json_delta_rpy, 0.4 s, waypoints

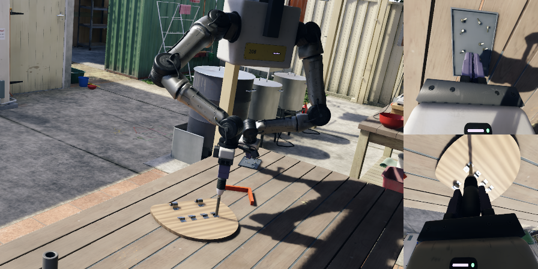R 477 -330 189, 0 0 -100, 87 -49 0, 31. L -19 78 53, -31 34 -89, 73 69 0, 2. Base. Camera 1803 -1072 801, -86 41 -30, 39 91 13

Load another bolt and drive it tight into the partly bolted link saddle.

{"right": {"position": {"x": -1.0, "y": 0.6, "z": -3.1}, "rotation": {"roll": 0.0, "pitch": -0.2, "yaw": 0.0}, "grip": 0.00}, "left": {"position": {"x": -0.1, "y": 0.0, "z": 0.1}, "grip": 0.03}, "base": {"forward": 0.1, "left": -0.2, "turn_left": 0.0}}
